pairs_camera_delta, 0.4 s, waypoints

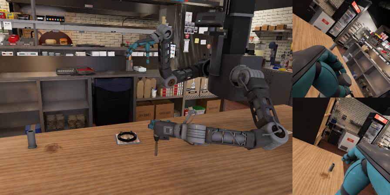R -46 -222 1194, -29 96 4, -93 -27 -25, 96, tips 15 -12 123, 21 106 124, 4 106 125, -13 107 122. L 54 120 1009, -21 -5 98, 98 -3 21, 27, tips 15 -24 125, 23 -66 126, 6 -66 125, -10 -43 56. Base. Camera 623, 3 -96 -27

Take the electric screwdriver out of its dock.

R: position x=+4 y=+2 z=-1 rotation rx=+1.1 ry=-2.4 rz=+1.6 thumb thumb_x=+0 thumb_y=+0 thumb_z=+0 | L: position x=+5 y=-4 z=+5 rotation rx=-0.1 ry=+2.3 rz=+0.6 grip=-15 thumb thumb_x=+4 thumb_y=-37 thumb_z=-15 index index_x=-3 index_y=+20 index_z=-7 middle middle_x=-1 middle_y=+18 middle_z=-8 ring ring_x=+0 ring_y=+1 ring_z=+0 | base forward=+0 left=+0 turn_left=+0.0
